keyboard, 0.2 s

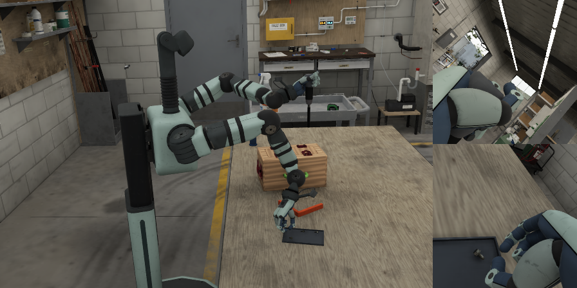R 221 866 1390, 16 96 -25, -84 0 -55, 2, tips 15 29 91, 15 50 92, 5 36 63, -8 34 55. L 391 357 1671, 78 -30 -55, -50 24 -83, 0, tips 33 -54 86, 17 -30 64, 5 -28 61, -8 -26 55. Base. Camera 892, -2 34 94, 100 5 0

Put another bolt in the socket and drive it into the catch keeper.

R> d1 f2 s2
